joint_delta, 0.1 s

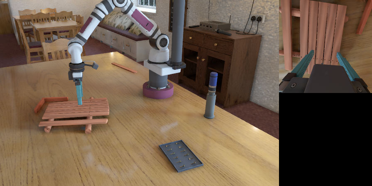R joints 1 41 98 -12 47 5, 431 -5 66, 2 0 -100, -32 -95 -1, 80. Camera 664 1038 550, -43 -81 -41, -88 47 -1

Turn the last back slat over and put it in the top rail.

R553453580505470437500
